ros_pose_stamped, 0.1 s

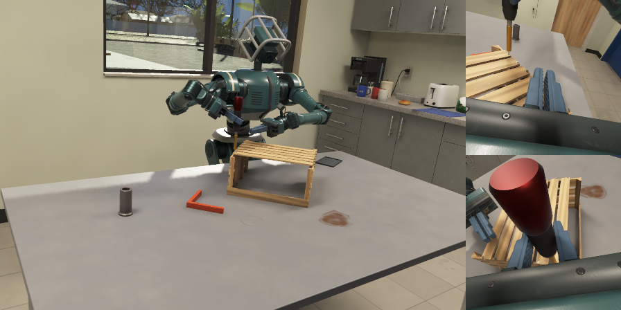R 528 -435 280, 46 75 -47, 85 -53 -1, 29. L 447 -303 212, -3 -98 -18, -100 3 0, 4. Base. Camera 1801 -1319 589, -79 54 -28, 54 84 8
right_pose: {position: {x: 0.5278, y: -0.4348, z: 0.2798}, orientation: {x: -0.751, y: -0.416, z: -0.446, w: 0.253}}
right_gripper: {position: 0.0290}
left_pose: {position: {x: 0.4466, y: -0.3033, z: 0.2119}, orientation: {x: 0.533, y: -0.551, z: 0.448, w: 0.460}}
left_gripper: {position: 0.0043}
base: {forward: 0.0000, left: 0.0000, turn_left: 0.000}

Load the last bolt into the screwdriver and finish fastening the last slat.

right_pose: {position: {x: 0.5259, y: -0.4350, z: 0.2825}, orientation: {x: -0.751, y: -0.416, z: -0.447, w: 0.252}}
right_gripper: {position: 0.0001}
left_pose: {position: {x: 0.4463, y: -0.3031, z: 0.2122}, orientation: {x: 0.533, y: -0.551, z: 0.448, w: 0.460}}
left_gripper: {position: 0.0072}
base: {forward: -0.0001, left: -0.0001, turn_left: 0.000}
